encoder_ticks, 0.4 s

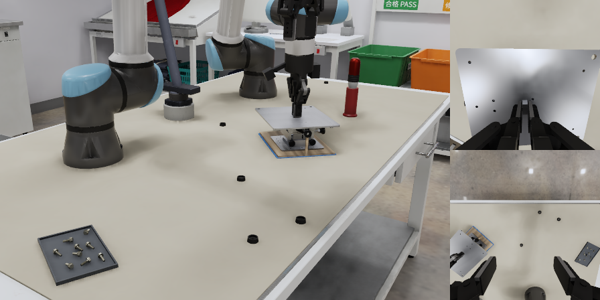R joints -7 3 88 91 90 -7, 582 -345 340, 0 -1 -100, 0 -100 1, 85. L joints 38 21 102 121 92 -99, 438 -30 104, -2 6 -100, -69 72 5, 8. Camera 962 -1166 433, -52 78 -34, 83 56 0
1974,2080,3053,3084,3072,1974,85,2477,2289,3203,3420,3097,927,8

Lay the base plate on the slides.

1965,2087,3080,3120,3072,1965,85,2477,2290,3204,3422,3097,927,24
